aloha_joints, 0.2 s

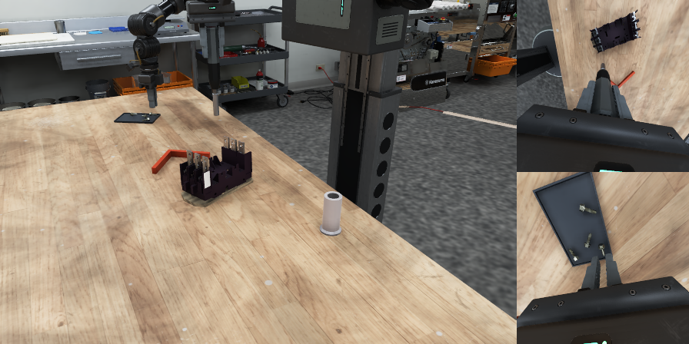R joints 70 70 -94 87 -67 -6 -26, 431 -561 52, 1 0 -100, -74 -67 0, 12. L joints 119 -4 -110 86 -70 31 67, 509 -12 332, 0 0 -100, 92 -39 0, 29. Torso joints 759. Base. Camera 1113 913 540, -56 -70 -44, -78 63 -1
[2.083, -0.064, -1.913, 1.503, -1.228, 0.536, 1.172, 0.26, 1.228, 1.220, -1.635, 1.514, -1.172, -0.097, -0.456, 0.11, 0.759, 0.000, 0.000, 0.000]

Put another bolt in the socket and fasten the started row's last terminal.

[2.085, -0.064, -1.912, 1.504, -1.229, 0.537, 1.172, 0.00, 1.222, 1.217, -1.636, 1.508, -1.164, -0.097, -0.460, 0.11, 0.759, 0.000, 0.000, 0.000]
